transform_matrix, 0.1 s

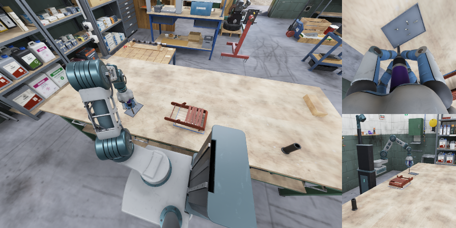R 396 -364 124, -1 -2 -100, -100 -5 1, 20, tips 0 -20 156, 20 0 156, 0 19 156, -20 0 154. Base. Head -75 54. Camera -41 92 778, 15 -57 -81, -97 -26 0
matrix: 0.049 -0.999 -0.007 0.396 -0.998 -0.049 -0.024 -0.364 0.024 0.008 -1.000 0.124; gripper: 0.020; thumb: 0.000 -0.020 0.156; index: 0.020 0.000 0.156; middle: 0.000 0.019 0.156; ring: -0.020 0.000 0.154
base: 0.000 0.000 0.000
head: -1.310 0.942

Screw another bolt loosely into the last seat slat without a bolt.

matrix: 0.050 -0.999 -0.006 0.399 -0.998 -0.050 -0.025 -0.365 0.025 0.008 -1.000 0.124; gripper: 0.005; thumb: 0.000 0.006 0.139; index: -0.018 -0.011 0.128; middle: 0.001 -0.005 0.142; ring: 0.017 -0.010 0.126
